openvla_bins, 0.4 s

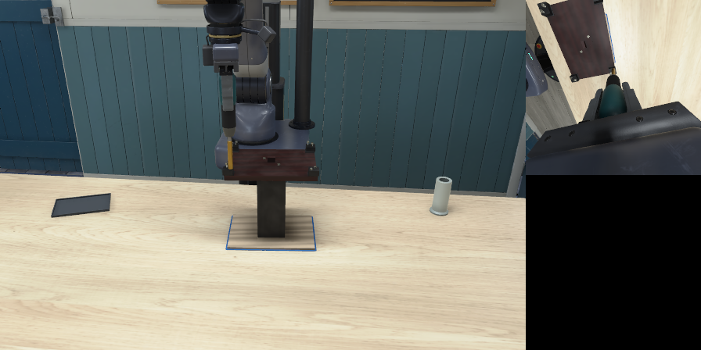R -71 -150 997, 1 90 43, 6 43 -90, 34. Base. Camera 649, -1 -90 -43

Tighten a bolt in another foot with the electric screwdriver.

128 128 128 128 128 128 0 128 128 128
